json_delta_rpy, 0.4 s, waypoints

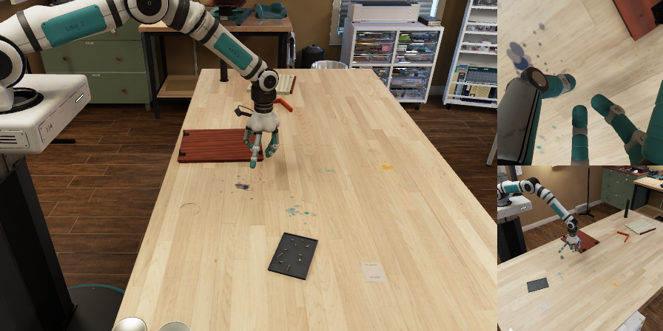R 660 300 851, 0 0 -100, 100 5 0, 26, tips 0 -21 147, 113 -37 129, 12 17 147, -13 17 147, -113 -37 129. Base. Camera 640 -878 1505, -2 86 -52, 100 2 0

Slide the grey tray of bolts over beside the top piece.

{"arm": {"position": {"x": 9.5, "y": -48.1, "z": -1.1}, "rotation": {"roll": 0.1, "pitch": 1.1, "yaw": -2.7}, "grip": 0.23, "thumb": {"thumb_x": 0.0, "thumb_y": -4.2, "thumb_z": 0.0}, "index": {"index_x": 0.0, "index_y": 0.1, "index_z": 0.1}, "middle": {"middle_x": 2.6, "middle_y": 4.0, "middle_z": -0.1}, "ring": {"ring_x": -1.9, "ring_y": 3.9, "ring_z": -0.1}, "little": {"little_x": 0.5, "little_y": -0.4, "little_z": 0.4}}}
